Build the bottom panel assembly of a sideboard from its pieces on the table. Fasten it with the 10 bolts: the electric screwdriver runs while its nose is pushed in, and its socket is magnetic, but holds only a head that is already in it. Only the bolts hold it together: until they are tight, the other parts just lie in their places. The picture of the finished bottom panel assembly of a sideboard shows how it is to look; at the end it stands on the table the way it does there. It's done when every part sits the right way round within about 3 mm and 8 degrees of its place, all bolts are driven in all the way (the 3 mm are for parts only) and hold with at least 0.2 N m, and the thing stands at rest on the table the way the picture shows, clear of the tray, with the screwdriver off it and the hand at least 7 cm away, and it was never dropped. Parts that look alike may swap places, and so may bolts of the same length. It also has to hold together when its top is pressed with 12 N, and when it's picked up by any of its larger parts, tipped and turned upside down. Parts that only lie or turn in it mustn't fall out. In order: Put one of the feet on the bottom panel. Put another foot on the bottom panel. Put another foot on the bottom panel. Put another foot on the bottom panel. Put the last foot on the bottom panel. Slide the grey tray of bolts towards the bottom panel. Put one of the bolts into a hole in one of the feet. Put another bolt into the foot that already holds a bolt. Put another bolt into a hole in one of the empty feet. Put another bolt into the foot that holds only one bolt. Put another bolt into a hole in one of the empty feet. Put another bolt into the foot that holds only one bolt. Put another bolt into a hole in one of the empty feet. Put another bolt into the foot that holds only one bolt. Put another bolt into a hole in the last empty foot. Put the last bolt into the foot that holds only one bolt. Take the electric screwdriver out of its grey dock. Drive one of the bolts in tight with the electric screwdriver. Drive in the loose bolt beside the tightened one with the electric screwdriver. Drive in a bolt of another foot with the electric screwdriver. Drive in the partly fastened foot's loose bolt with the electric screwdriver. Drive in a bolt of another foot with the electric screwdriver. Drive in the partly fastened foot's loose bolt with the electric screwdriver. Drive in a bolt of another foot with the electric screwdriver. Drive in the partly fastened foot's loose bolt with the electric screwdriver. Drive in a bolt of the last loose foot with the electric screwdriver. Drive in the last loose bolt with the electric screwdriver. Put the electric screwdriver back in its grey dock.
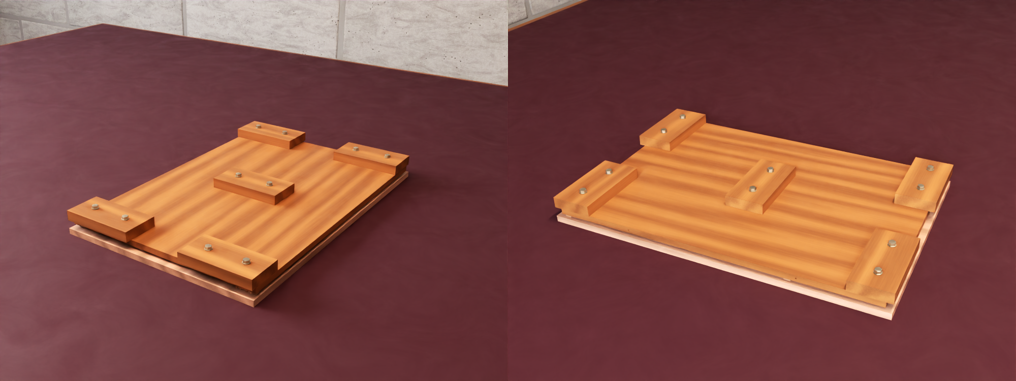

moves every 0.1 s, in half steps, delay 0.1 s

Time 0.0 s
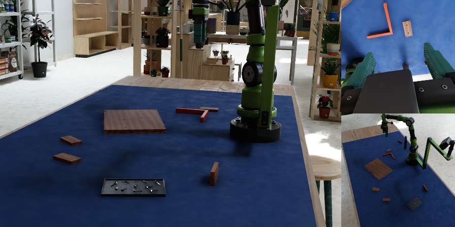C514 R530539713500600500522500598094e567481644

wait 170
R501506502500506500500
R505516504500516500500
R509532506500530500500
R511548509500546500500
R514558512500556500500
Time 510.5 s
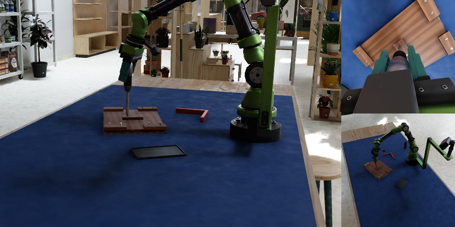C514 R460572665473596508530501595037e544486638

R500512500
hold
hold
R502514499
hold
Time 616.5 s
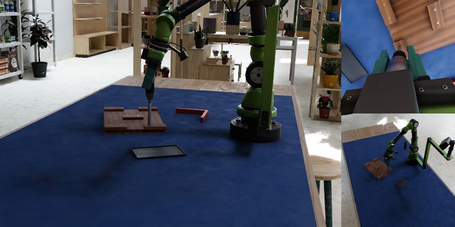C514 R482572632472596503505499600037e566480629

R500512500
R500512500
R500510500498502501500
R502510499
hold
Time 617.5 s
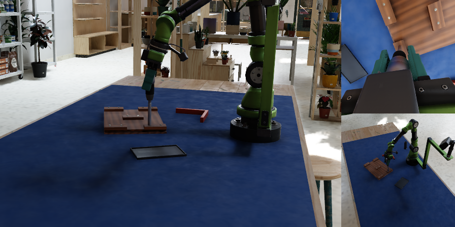C514 R482573632472596503504499600037e566480629

hold
hold
hold
hold
hold
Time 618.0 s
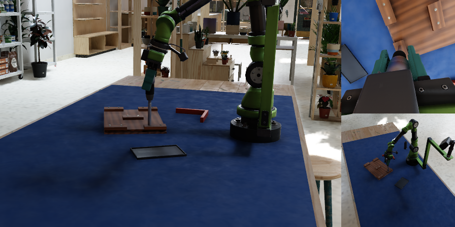C514 R482573632472596503504499600037e566480629

hold
hold
hold
hold
hold
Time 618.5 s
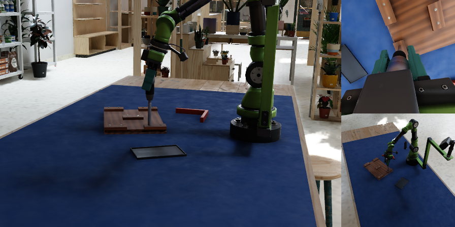C514 R482573632472596503504499600037e566480629

hold
hold
hold
hold
hold
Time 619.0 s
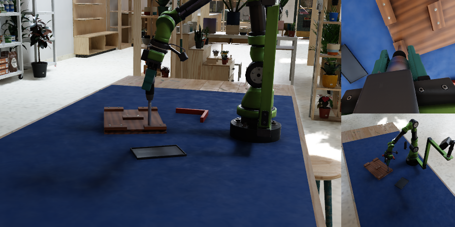C514 R482573632472596503504499600037e566480629

hold
hold
hold
hold
hold
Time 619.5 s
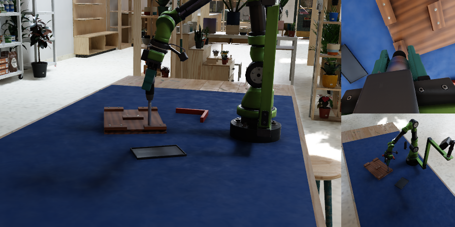C514 R482573632472596503504499600037e566480629

hold
hold
hold
hold
hold
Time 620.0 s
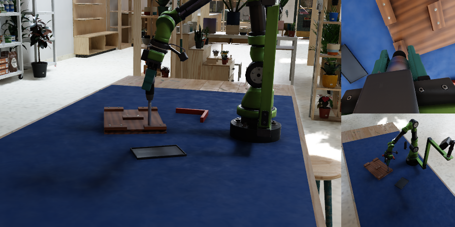C514 R482573632472596503504499600037e566480629

hold
hold
hold
hold
hold
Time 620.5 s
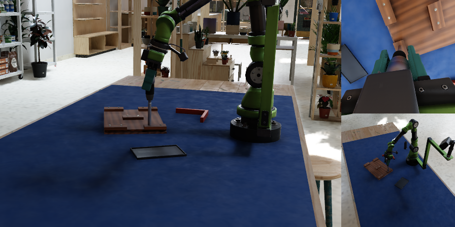C514 R482573632472596503504499600037e566480629

hold
hold
hold
hold
hold
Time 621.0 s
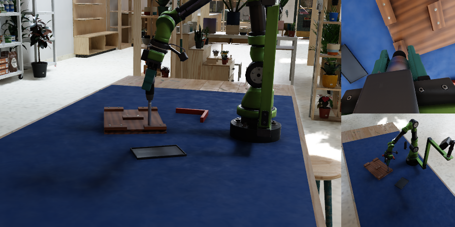C514 R482573632472596503504499600037e566480629

R500508500
R502498499
R502492503496500501500
R503498518483500500500
R503500532471500501500
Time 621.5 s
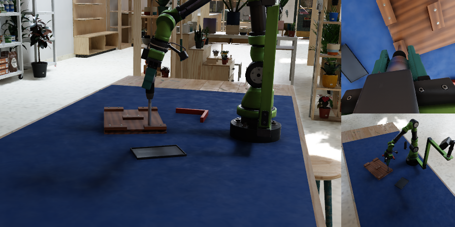C514 R482572633471596502504500600037e567480629

R503504535468502500500
R503506535471502501500
R503508535471500501500
R503510535470500502500
R502512533470500502500
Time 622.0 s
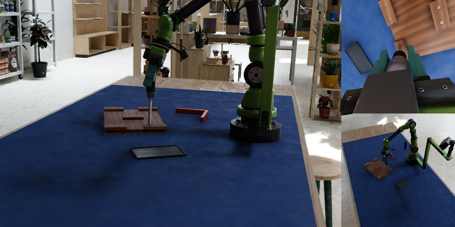C514 R482573643470591470504532595037e560481636

R500508527474500501500
R500494514
R502482503
R513476505503504500500
R529472513503508500500
